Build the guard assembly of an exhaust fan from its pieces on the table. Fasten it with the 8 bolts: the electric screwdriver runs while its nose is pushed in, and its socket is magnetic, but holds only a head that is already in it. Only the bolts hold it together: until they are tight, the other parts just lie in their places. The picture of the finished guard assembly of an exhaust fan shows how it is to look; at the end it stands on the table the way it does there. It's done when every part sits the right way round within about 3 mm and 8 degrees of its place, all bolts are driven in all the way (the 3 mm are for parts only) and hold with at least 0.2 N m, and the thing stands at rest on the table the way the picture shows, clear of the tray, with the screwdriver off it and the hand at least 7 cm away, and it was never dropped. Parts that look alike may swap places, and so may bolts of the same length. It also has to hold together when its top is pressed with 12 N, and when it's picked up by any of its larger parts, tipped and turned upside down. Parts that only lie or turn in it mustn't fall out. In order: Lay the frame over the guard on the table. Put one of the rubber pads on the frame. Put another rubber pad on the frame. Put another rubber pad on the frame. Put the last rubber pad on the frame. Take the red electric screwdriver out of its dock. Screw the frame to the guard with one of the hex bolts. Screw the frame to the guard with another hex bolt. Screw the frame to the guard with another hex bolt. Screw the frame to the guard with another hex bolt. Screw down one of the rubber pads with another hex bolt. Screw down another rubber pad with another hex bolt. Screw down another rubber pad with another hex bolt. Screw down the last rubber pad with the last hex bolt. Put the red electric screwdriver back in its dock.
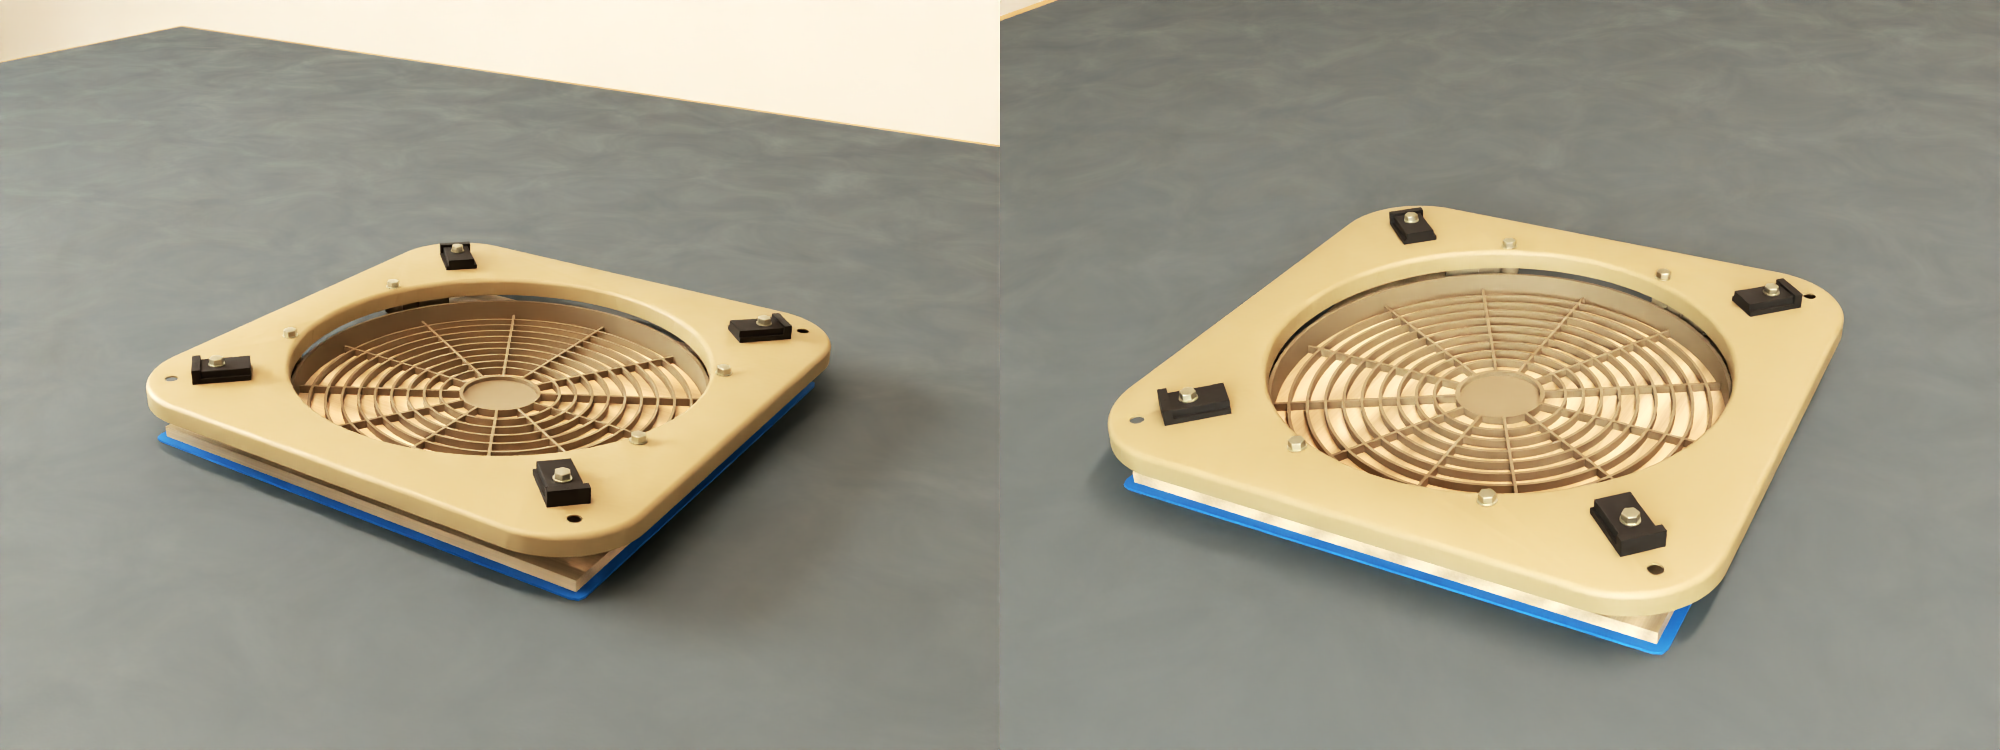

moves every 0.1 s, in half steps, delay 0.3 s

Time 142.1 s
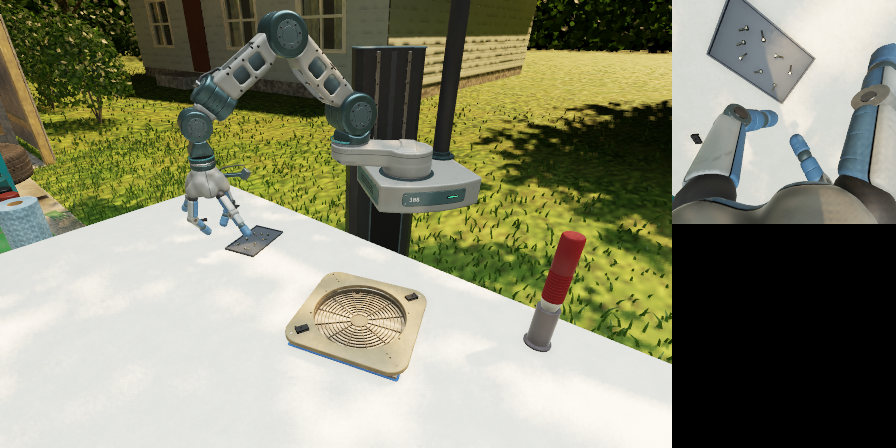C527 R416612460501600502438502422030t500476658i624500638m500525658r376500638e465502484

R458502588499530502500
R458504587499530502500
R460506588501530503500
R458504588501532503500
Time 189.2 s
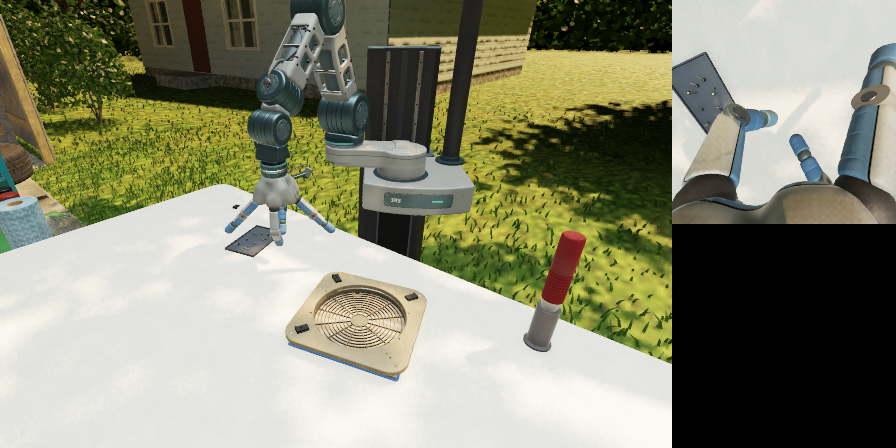C527 R460610443501600503495503400030t500475657i624500638m500524657r376500638e487490480

R531500460500488500500
R530500461500488500500
R522500471500490500500
R513500484500494500500
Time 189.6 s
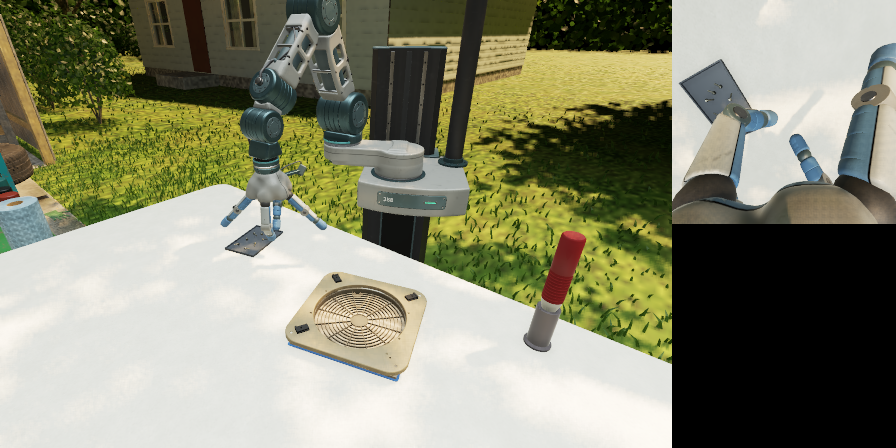C527 R460610443501600503494503400030t500475657i624500638m500524657r376500638e486490480

R506498494
hold
hold
hold
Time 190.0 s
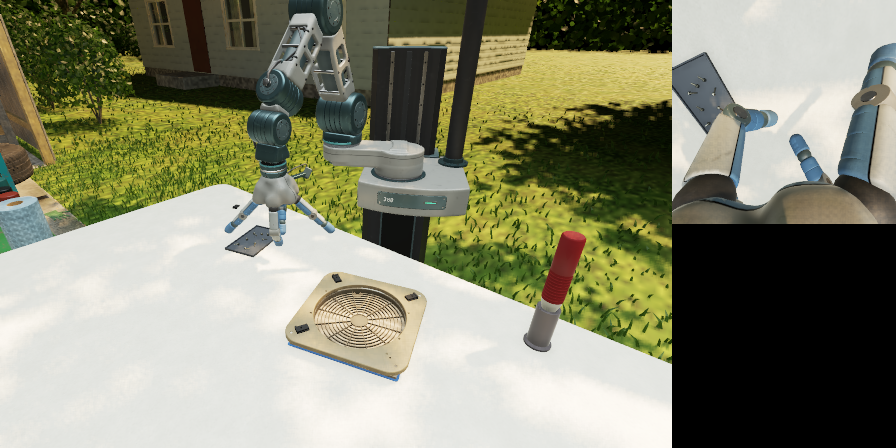C527 R463610439500600503499503400030t500475657i624500638m500524657r376500638e487490478

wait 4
R493500512
R481500531500502500500
R468502551500504500500
R459502569500504500500
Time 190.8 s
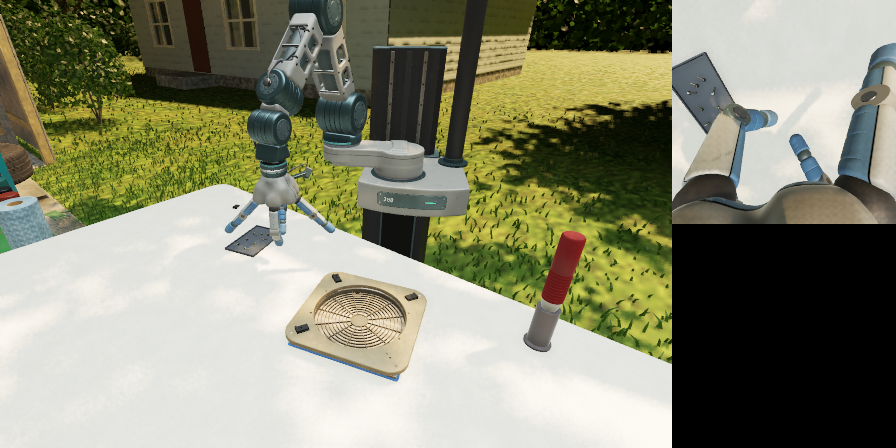C527 R463610440500600503499503400030t500475657i624500638m500524657r376500638e487490478

R454504578499504502500
R453506584499506502500
R454506582500506500500
R455502580500504500500
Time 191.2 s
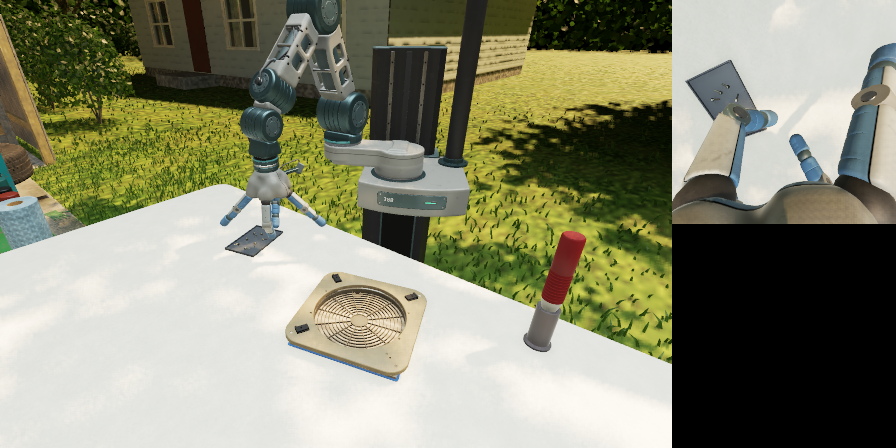C527 R455610453500600503496503400030t500475657i624500638m500524657r376500638e485489486

R455502580499504502500
R456504583499506502500
R453508584500506500500
R452508586500506500500
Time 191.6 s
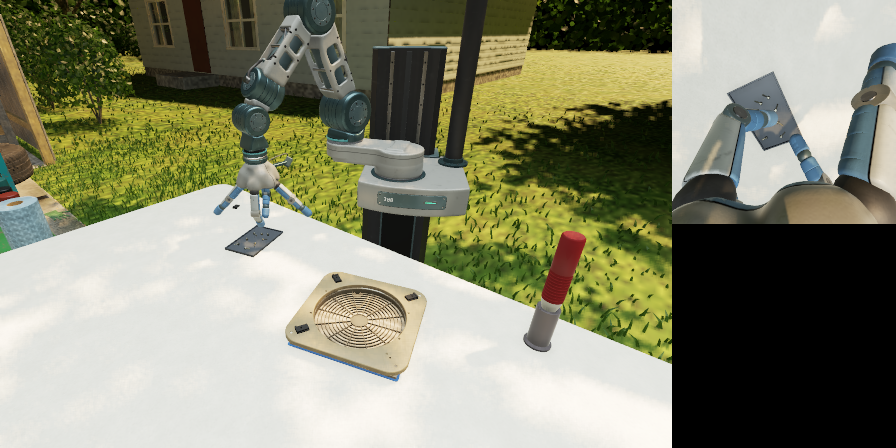C527 R447611468501600502493502400030t500475657i624500638m500524657r376500638e482490493

R452506586500506500500
R455504585499506502500
R453502584499504502500
R452504586500504500500
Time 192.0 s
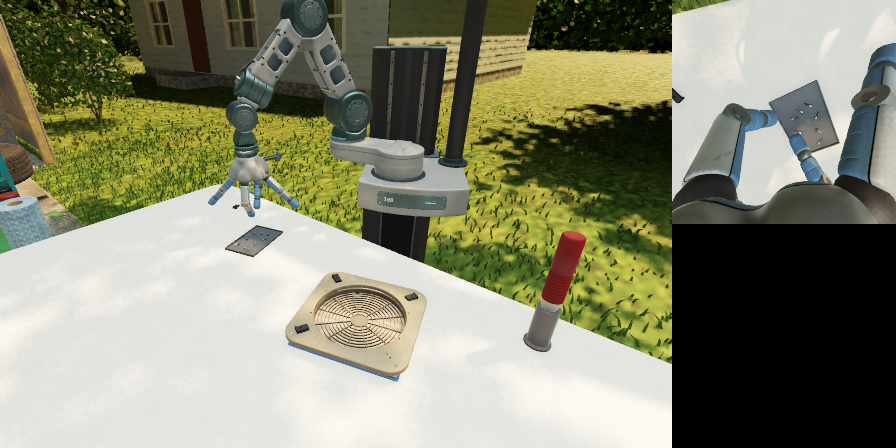C527 R436613488501600502488502401030t500475657i624500638m500524657r376500638e477491504

R452504586500506500500e479520548
R453506584499506502500
R453504584499506502500
R453502584
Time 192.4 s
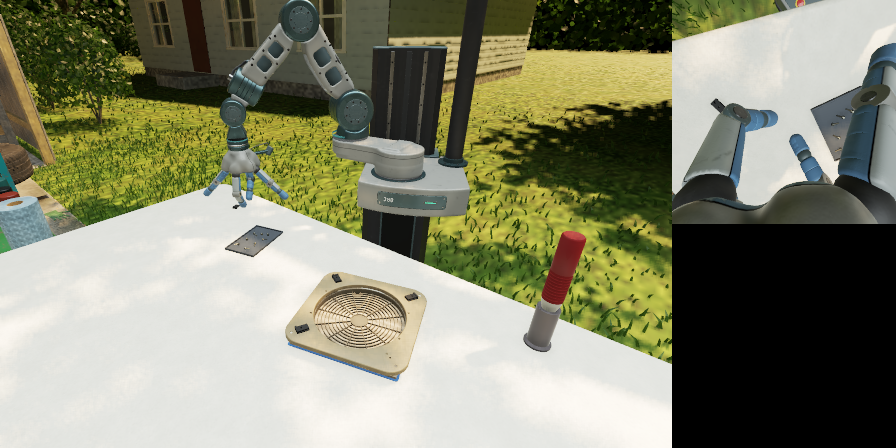C527 R427613503501600501486501401030t500475657i624500638m500524657r376500638e474493511

R456504579502504501500
R460506571501506503500
R469514554
R479520534500502500500
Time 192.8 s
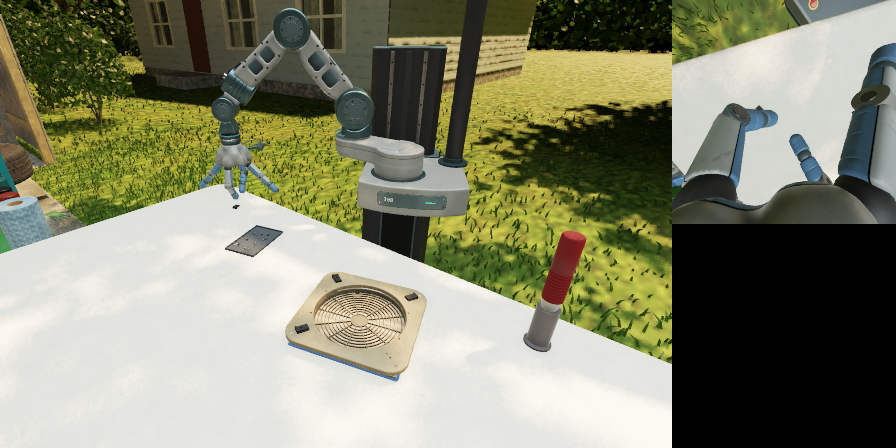C527 R417614520501600500483500402030t500475657i624500638m500524657r376500638e469498520

R491518518
hold
hold
hold
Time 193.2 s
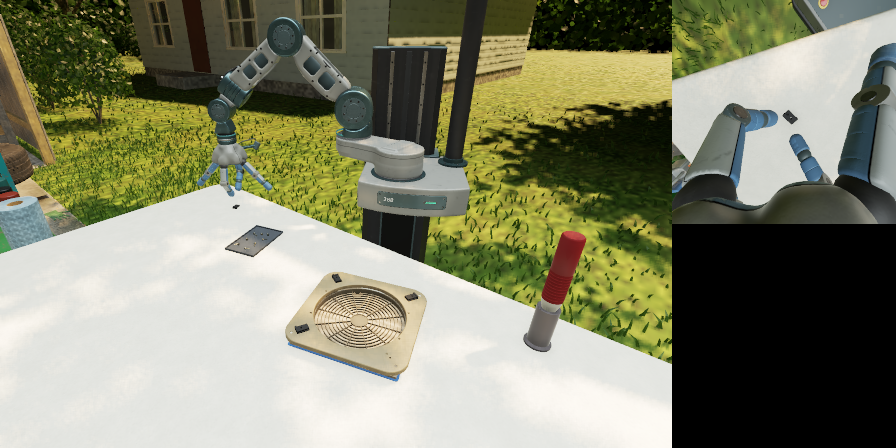C527 R411618531501600500480500402030t500475657i624500638m500524657r376500638e464504527

hold
hold
hold
hold
hold
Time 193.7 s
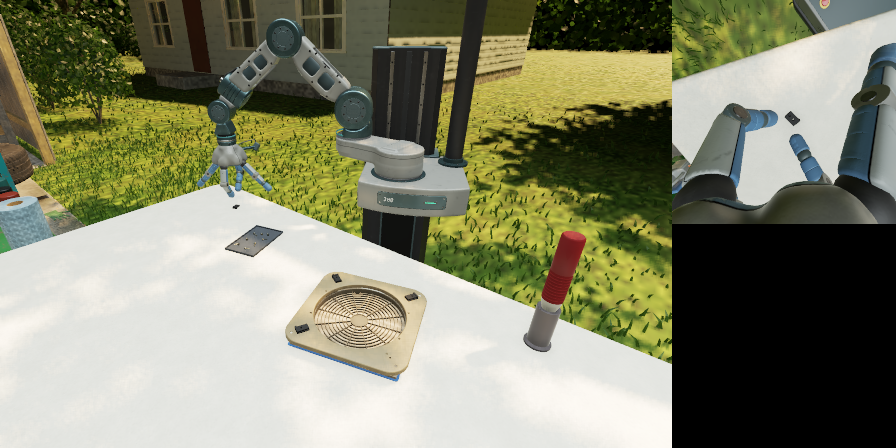C527 R411618531501600500480500402030t500475657i624500638m500524657r376500638e464504527

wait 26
R499502497
R498514490500502500500
R498526483499504502500
R499534481501506503500
R500532484
R499528488500502500500
R498520495
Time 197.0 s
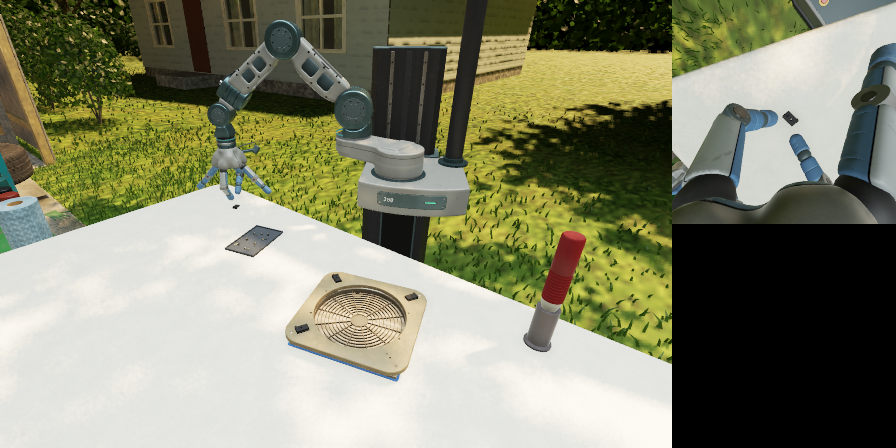C527 R411621529500600500479500402030t500475657i624500638m500524657r376500638e462505526

R500512500
hold
R500500500
hold
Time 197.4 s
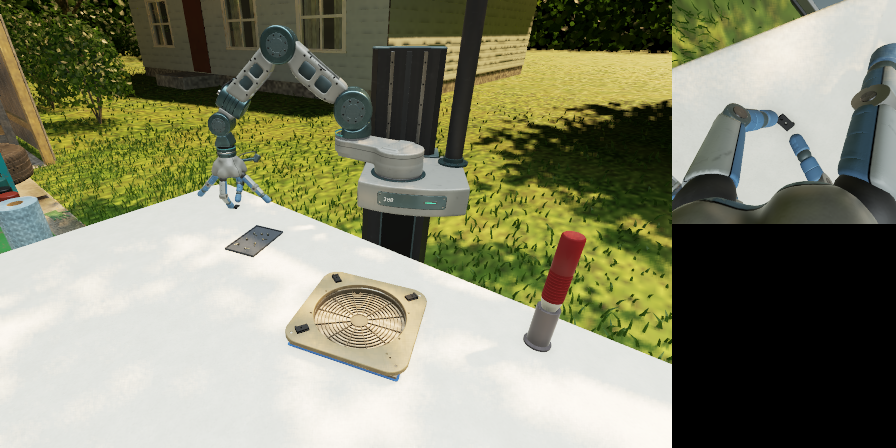C527 R411626527500600500476500403030t500475657i624500638m500524657r376500638e459508524

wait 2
R500500500
R500504500
R500506500
R500506500
R499506502
R499508502
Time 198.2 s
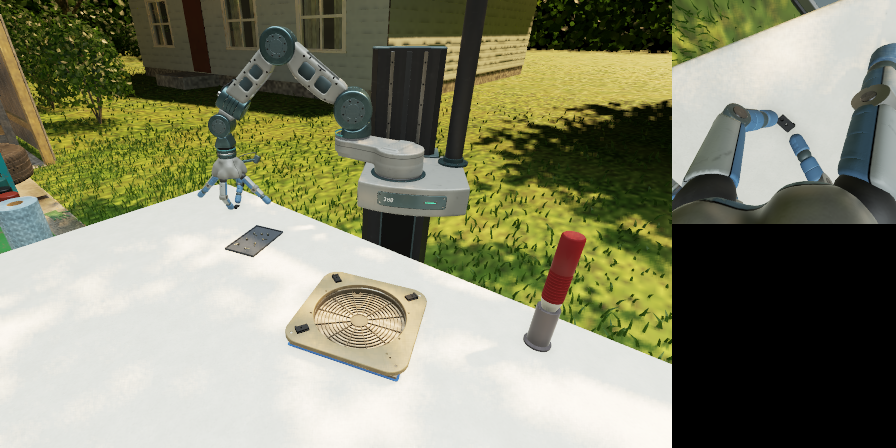C527 R411627527500600500477500403030t500475657i624500638m500524657r376500638e458508524

R500500500
hold
hold
hold
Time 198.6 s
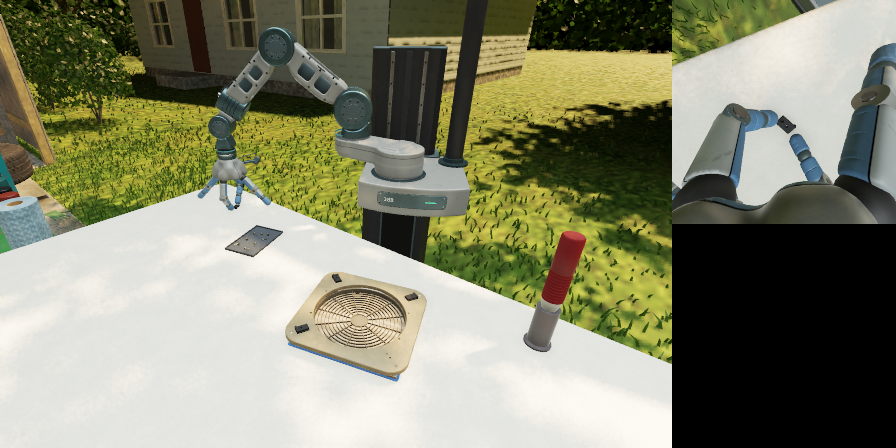C527 R410628527500600500477500403030t500476657i624500638m500524657r376500638e458509524

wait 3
R499500502
R499498502
R500496500t500505500m500495500
hold
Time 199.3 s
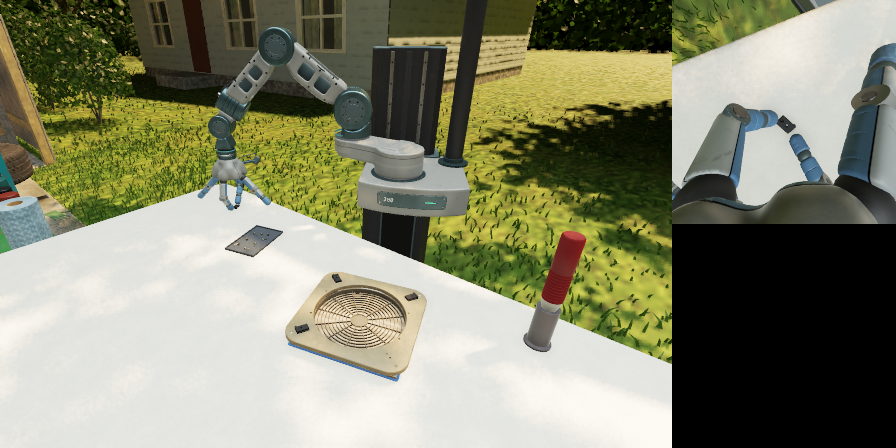C527 R410628527500600500477500403030t500476657i624500638m500524657r376500638e458509524

Rt500505500m500495500
Rt500505500m500495500
Rt500505500m500495500
Rt500505500m500495500
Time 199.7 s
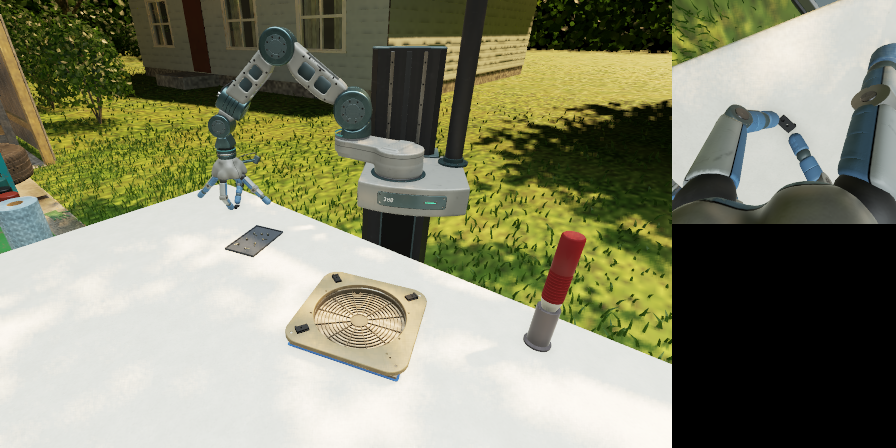C527 R410627527500600500476500403022t500480657i624500638m500521657r376500638e458508524

Rt500505500m500495500
Rt500506500m500500499
Rt500506499
Rt500507499m500501499
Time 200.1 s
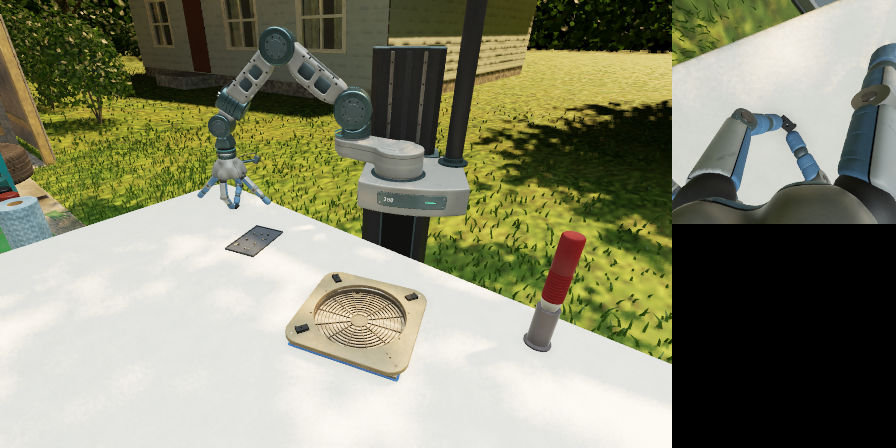C527 R410627527500600500477500403014t500484658i624500638m500517658r376500638e458508524

Rt500506500
Rt500504498m500494498
Rt500507495i497500503m500487494r503500503
Rt500510492i493500506m500481490r507500506
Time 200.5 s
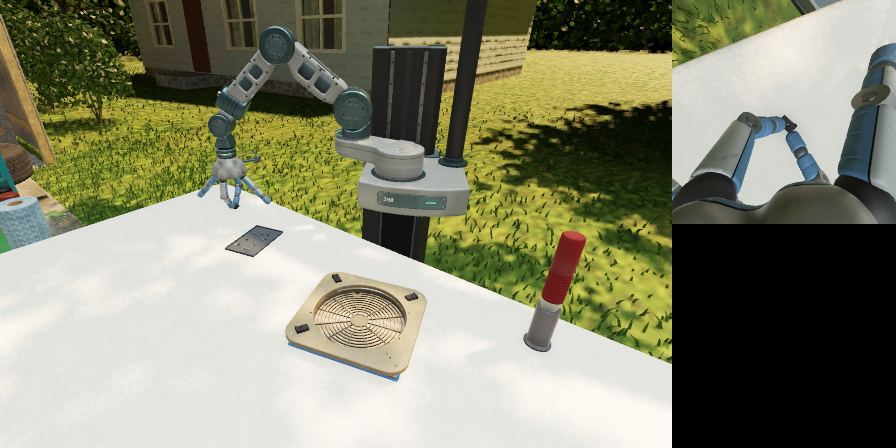C527 R410627527500600500476500403009t500489658i624500638m500517657r376500638e458508524

Ri493500506r507500506
Ri493500506r507500506
Ri493500505r507500505
Ri493500505r507500505
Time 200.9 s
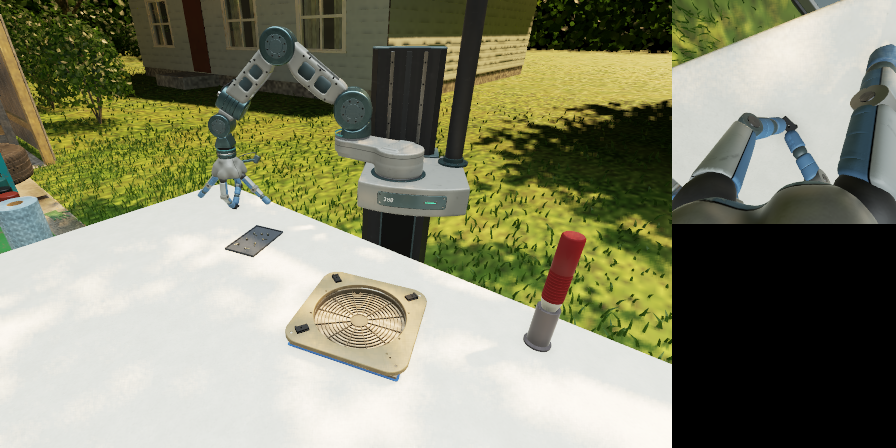C527 R410627527500600500476500403005t500490657i622500640m500514656r378500640e458508524

Ri493500505r507500505
R500498500i493500505r507500505
R500492500i493500505r507500505
R500488500i495500503r505500503
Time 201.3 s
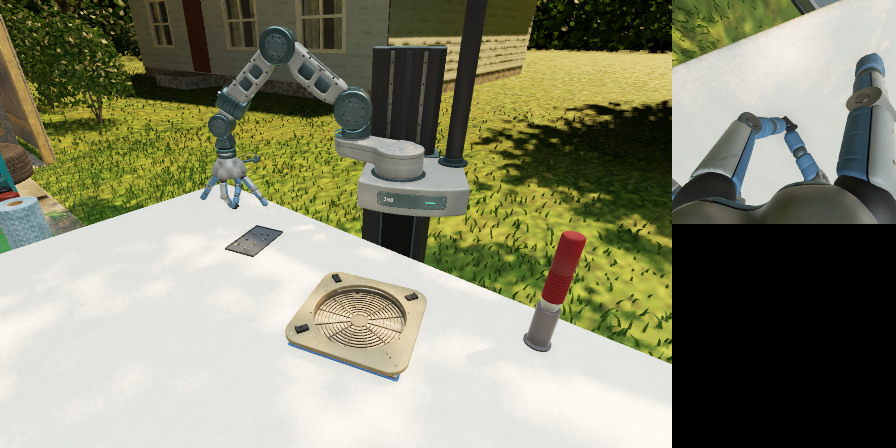C527 R410627527500600500476500403005t500490657i613500647m500514656r387500647e459508524

R500486500i499500500r501500500
R500486500i502500499r498500499
R502486501i499500500r501500500
Ri497500502r503500502
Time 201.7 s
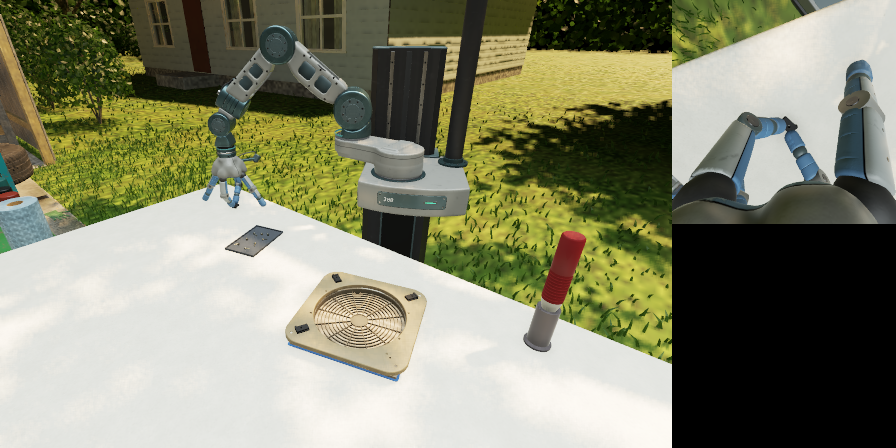C527 R410626527500600500477500403005t500490657i606500652m500515656r394500652e459507524

R500496500i499500501r501500501
Ri498500501r502500501
Ri500500499r500500499
Ri502500499r498500499
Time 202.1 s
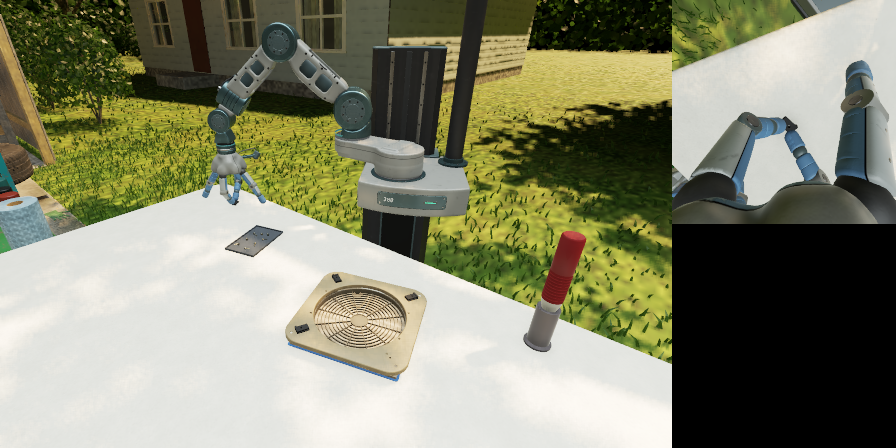C527 R411623527500600500477500403005t500490657i604500653m500515656r396500653e460506524

Ri499500500r501500500
Ri496500502r504500502
Ri499500501r501500501
Ri498500501r503500501
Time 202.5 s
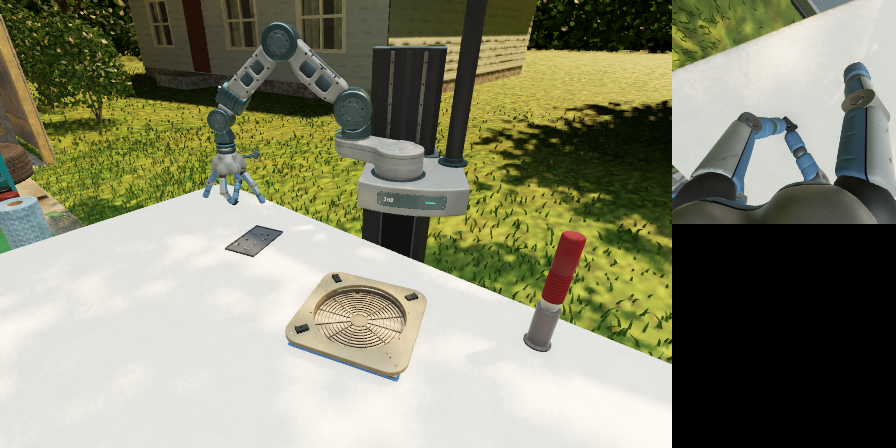C527 R411623527500600500477500403005t500490657i605500652m500515656r395500652e460506524

Ri498500501
Ri501500499r499500499
Ri500500499r502500501
Ri499500500r504500502
Ri497500501r504500502
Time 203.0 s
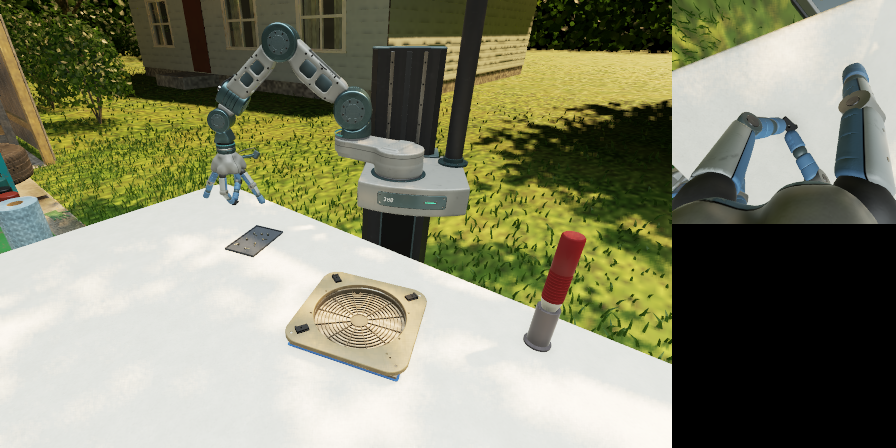C527 R410623527500600500477500403005t500490657i601500655m500515656r399500654e460506524

Ri495500502
Rr501500500
R505490491500502500500r501500500
R510476481500504500500
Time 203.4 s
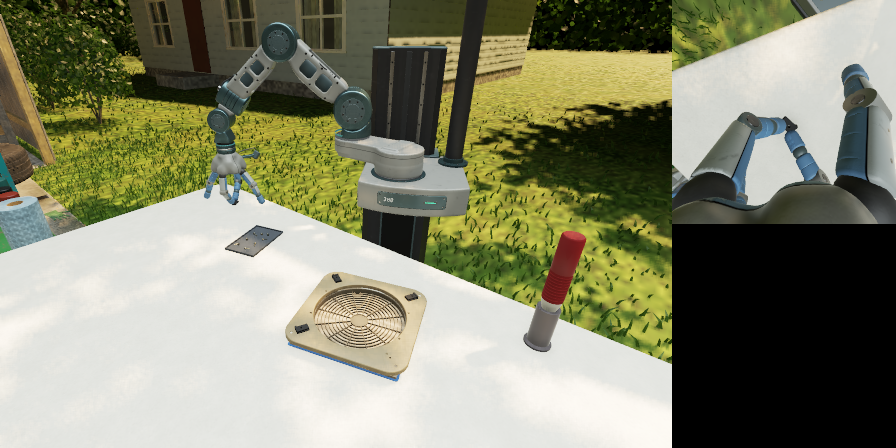C527 R410623527500600500477500403005t500490657i600500655m500515656r402500656e460506524

R524474459500506500500
R536484436500510500500
R543494419500514500500
R545496411501514498500
R547496412501514498500
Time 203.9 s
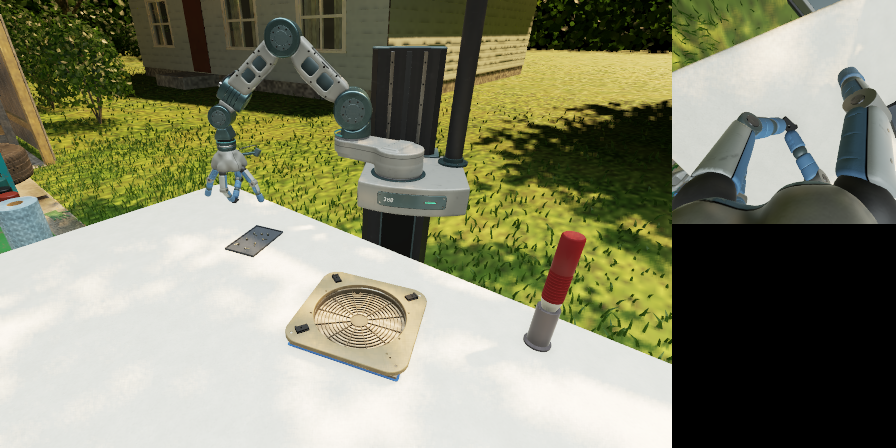C527 R413620523500600500474500403005t500490657i597500656m500515656r403500656e463502522

R547498412500514500500
R546500418498514499500
R544502426498512499500
R533508443498508499500
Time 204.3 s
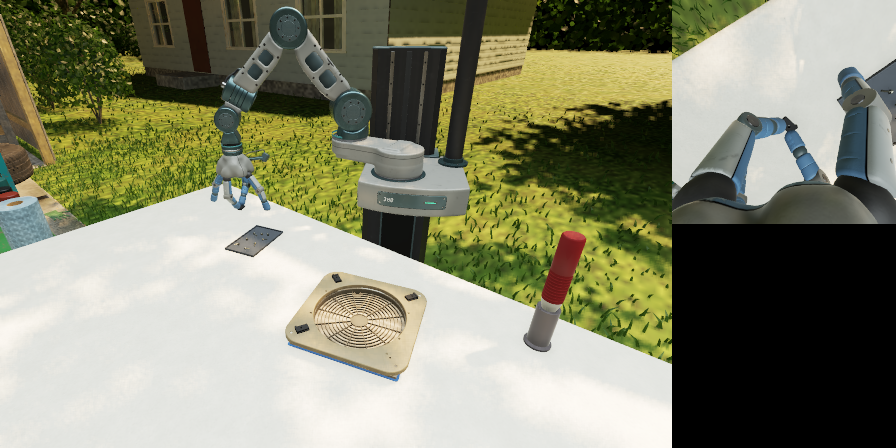C527 R423619503499600501463501407005t500491657i597500656m500515656r403500656e468496509

R521516464
R511516483501502498500
hold
R501502498
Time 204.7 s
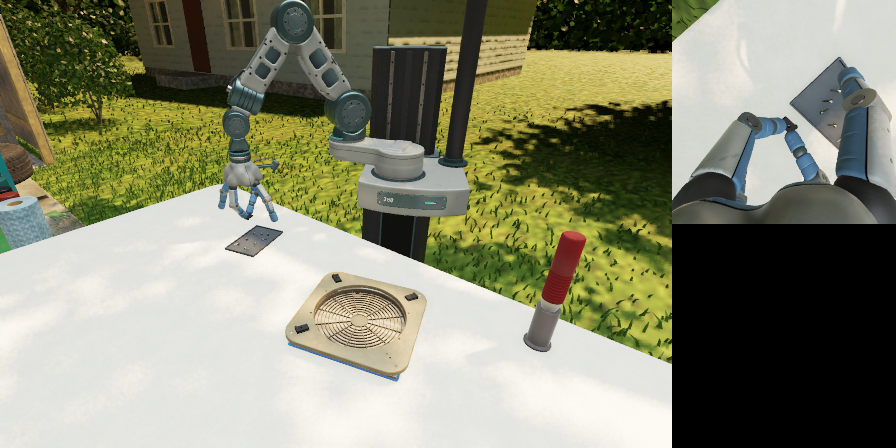C527 R431619490499600500456500410005t500491657i597500656m500515656r403500656e470495503

hold
hold
hold
hold
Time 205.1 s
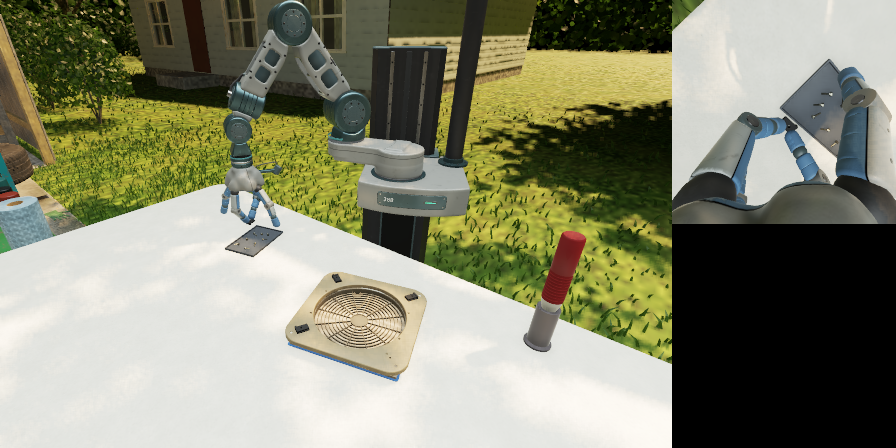C527 R432621488500600501455501410005t500491657i597500656m500515656r403500656e469495500

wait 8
R498506495
R497514489
R497518489
R499516493499498502500
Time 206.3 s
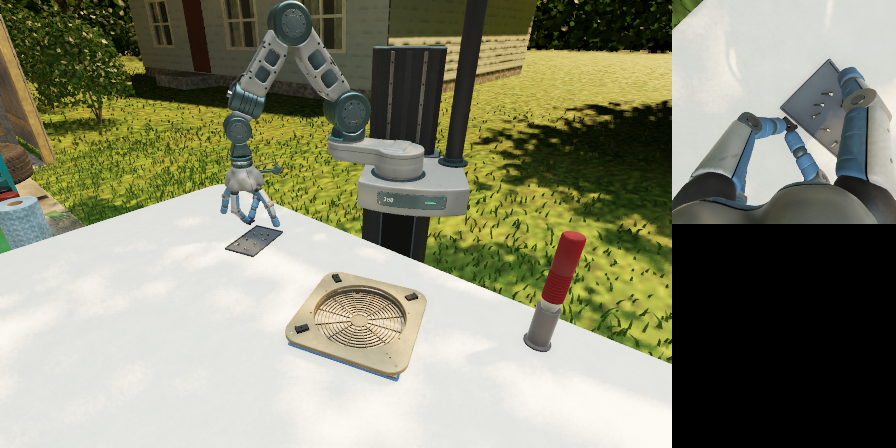C527 R432621488500600501455501410005t500491657i597500656m500515656r403500656e469495501

R501510498
hold
hold
hold
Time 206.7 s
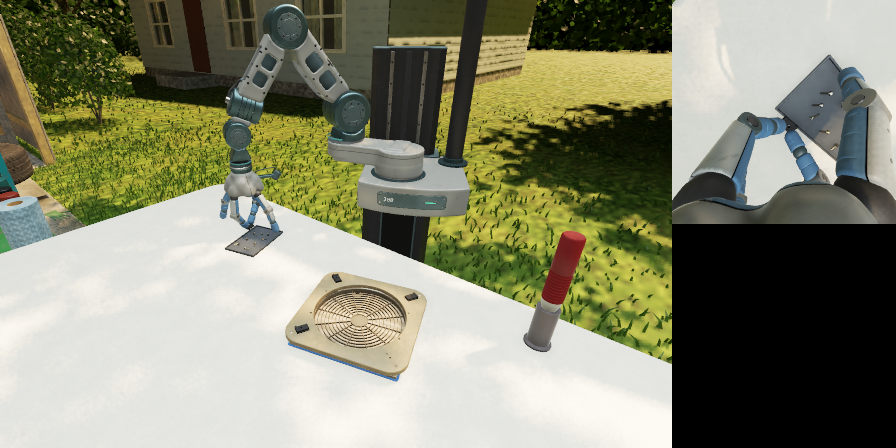C527 R432625486499600500456500410005t500491657i597500656m500515656r403500656e466498499

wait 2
Ri501500500m500484491
Rt500506496i507500497m500488494r493500497
Rt500499499i515500492m500496498r485500492
Rt500493501i518500489m500502501r478500486
Rt500493501m500503501r482500487
Rt500493502i514500490r487500490
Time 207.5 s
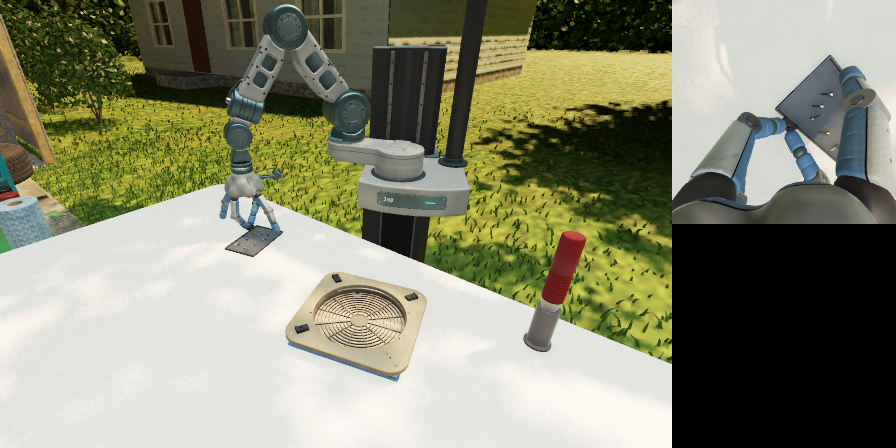C527 R432625486499600500456500410006t500490656i603500653m500514656r397500653e466498499

Rt500497501i510500491r492500493
R500496500
R500490500500506500500t500495499m500506500e509498509
R500484500500538500500t500493499m500508500
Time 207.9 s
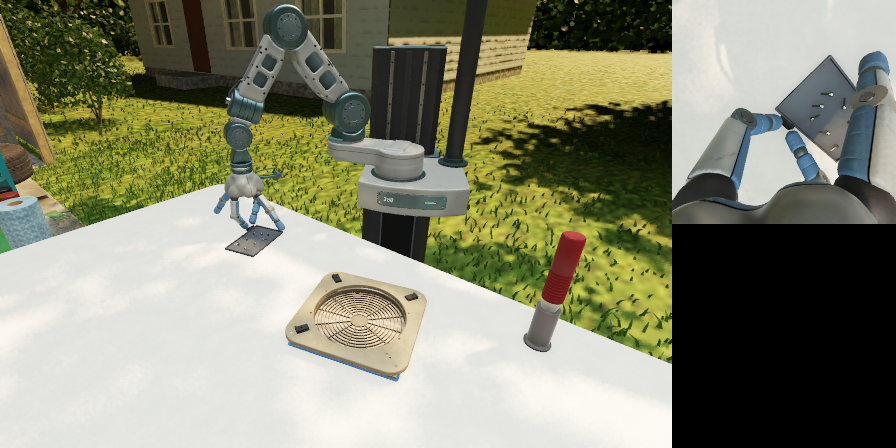C527 R432625486499600500456500410016t500482658i620500641m500517657r378500640e466497499

R499480502498572499500t500494500m500507500
R496486498498582499500
R496496498500576500500
R497500501500570500500
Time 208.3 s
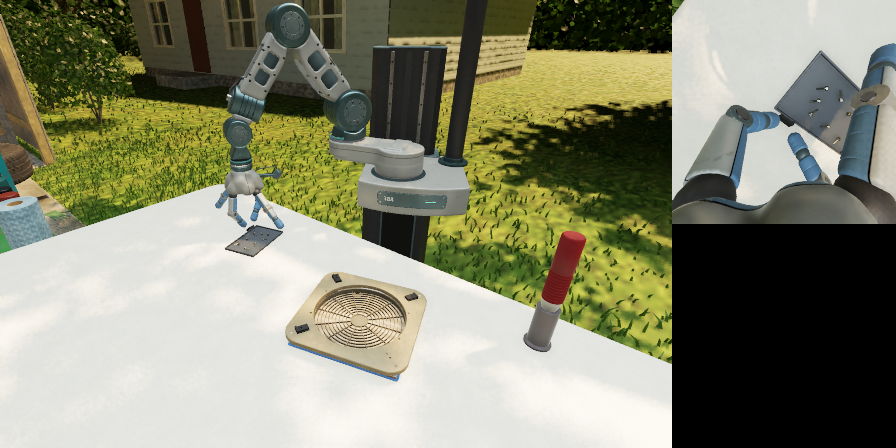C527 R432622486499600500435500424028t500477657i624500638m500523657r376500638e468496500

R500500500500568500500
R498500499500568500500
R498500499500568500500
R499502497500568500500
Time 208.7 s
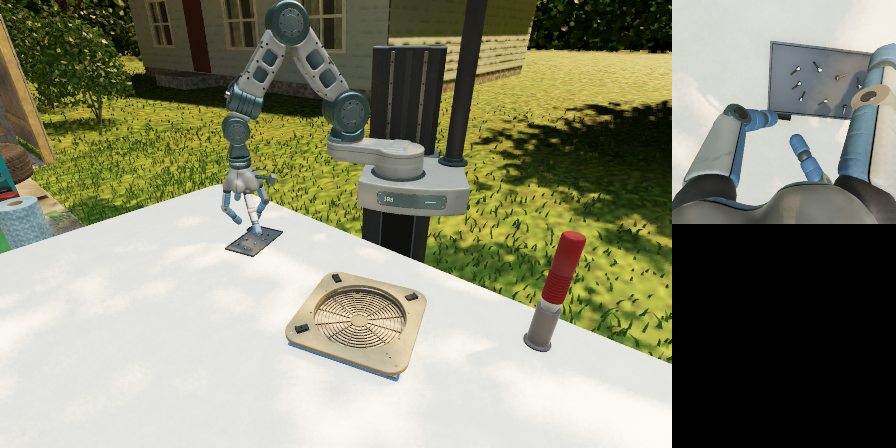C527 R431622486499600500407500462030t500476658i624500638m500525657r376500638e468495499

R499504497500568500500
R498508499500564500500
R498512499500556500500e492508498
R501520498500534500500
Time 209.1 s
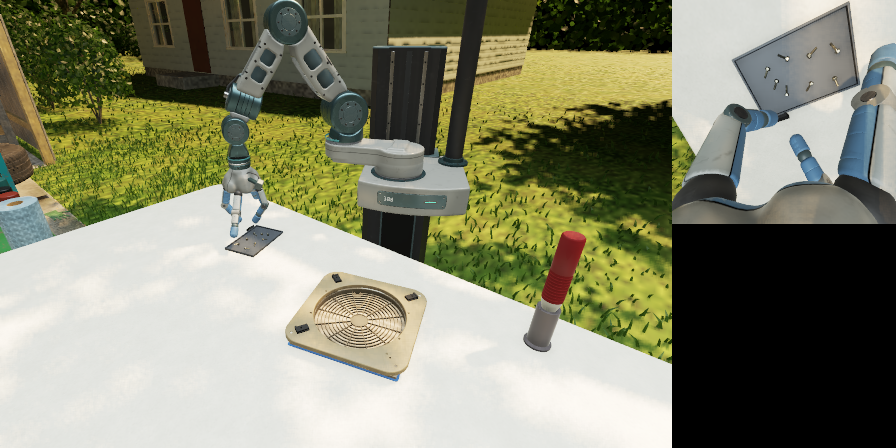C527 R431622486500600501401500517030t500476658i624500638m500525657r376500638e467495496

R503524499
R501516498
R500506500499500502500
hold
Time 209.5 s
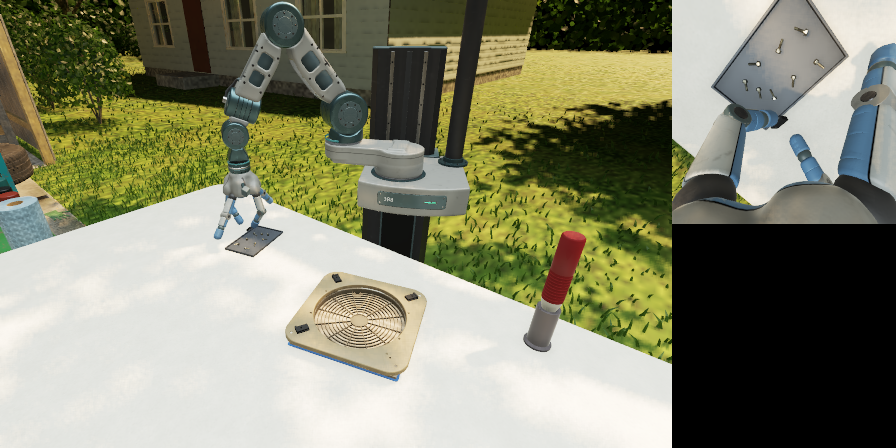C527 R431626485500600501410500543030t500476658i624500638m500525657r376500638e464497495

R502500501500500500500
hold
hold
hold
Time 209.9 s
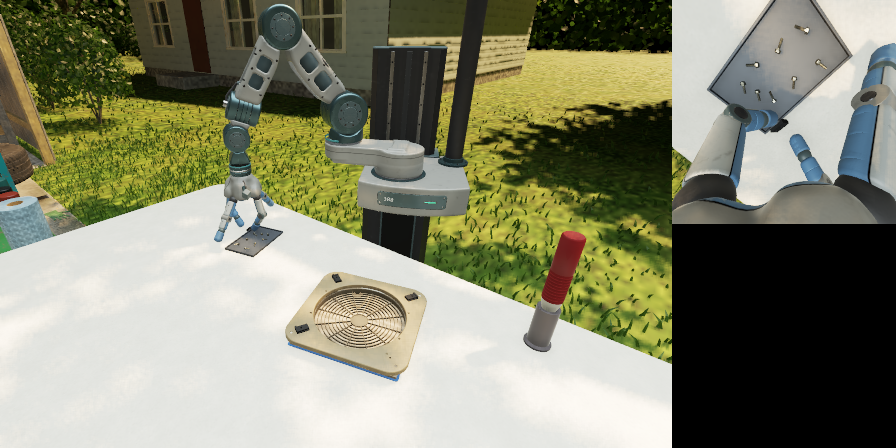C527 R431627486499600501410499543030t500476658i624500638m500525657r376500638e464497495

R497500501
R495500502
R494500503
R494498503
R494496503
R494494503
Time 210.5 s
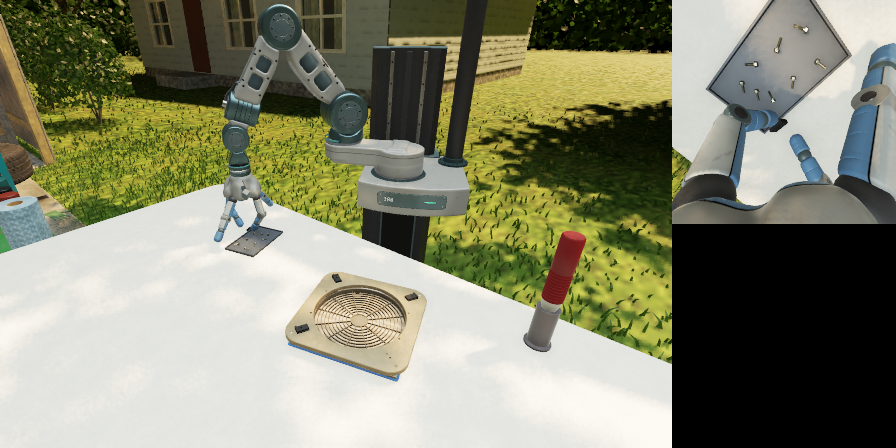C527 R430627486500600501410499543030t500476658i624500638m500525657r376500638e463498495

R494494503
R492494502
R492496502
R492498502
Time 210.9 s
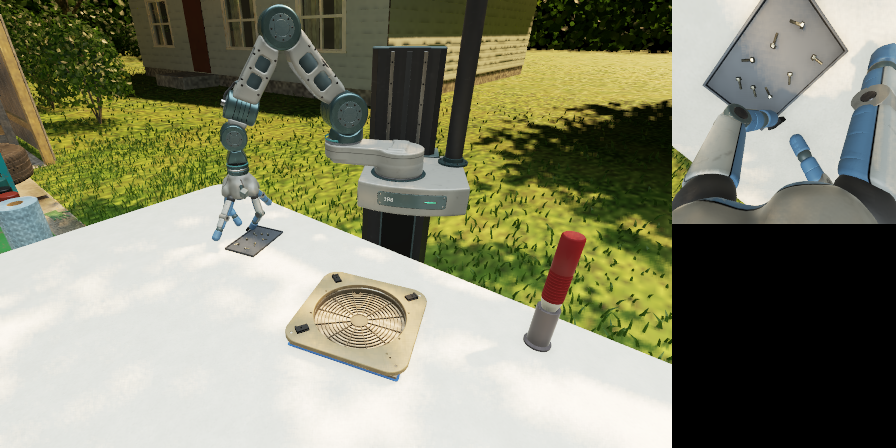C527 R429626486500600501410499543030t500476658i624500638m500525657r376500638e463498496

R491500504
R490502506
R490502506
R490502506
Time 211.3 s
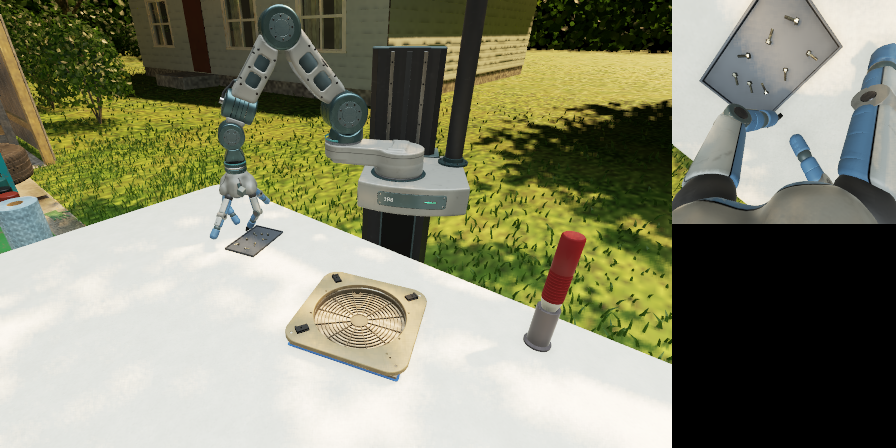C527 R427625487500600501409499542030t500476658i624500638m500525657r376500638e463498496

R491502504
R494502503
hold
hold
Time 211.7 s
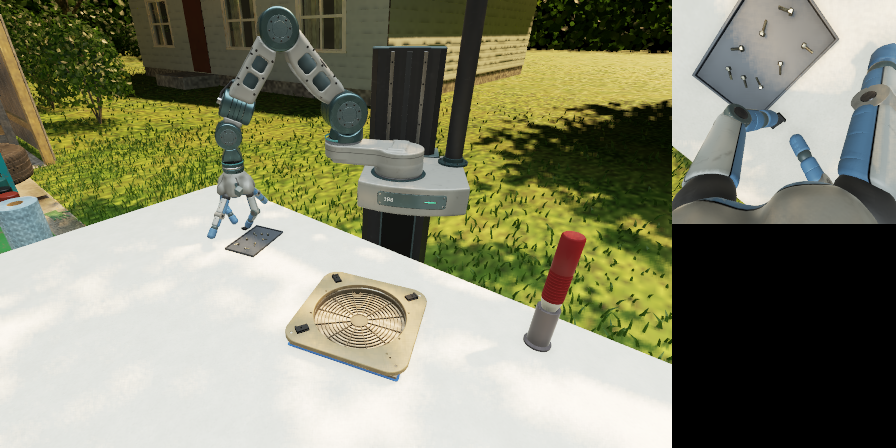C527 R425625488500600501410499543030t500476658i624500638m500525657r376500638e462499497

R500500500
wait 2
R500496500500498500500
R500484500500492500500
R501474498500482500500
R501474498500462500500
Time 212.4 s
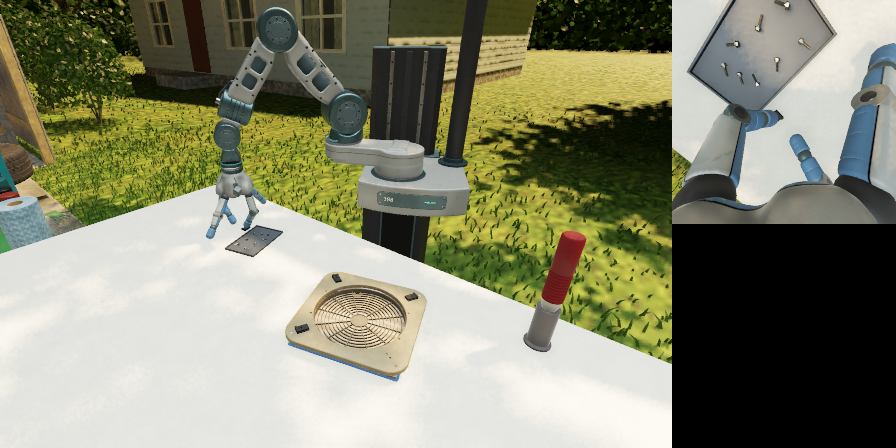C527 R424626489500600501409499542030t500476658i624500638m500525657r376500638e461499498

R503482499500444500500
R502488501500436500500
R504492502500434500500
R504492502500432500500
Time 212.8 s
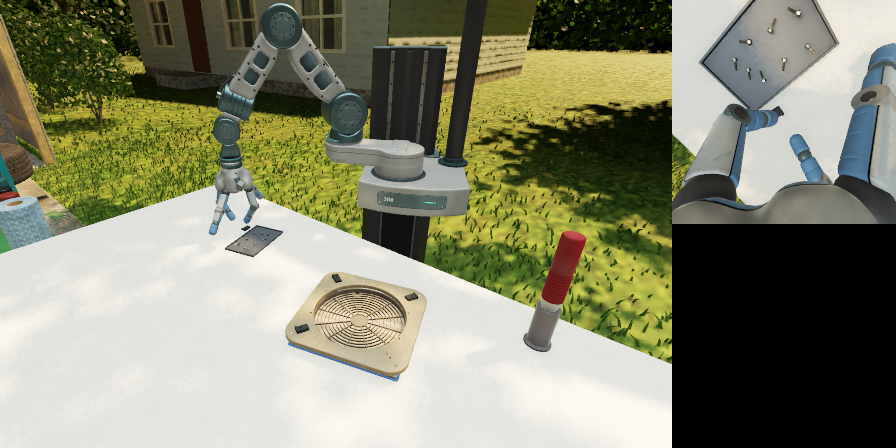C527 R425621488499600501403499524030t500476658i624500638m500525657r376500638e465496499

R504494502500432500500
R504494500500432500500
R504496500501434498500
R504496500501434498500
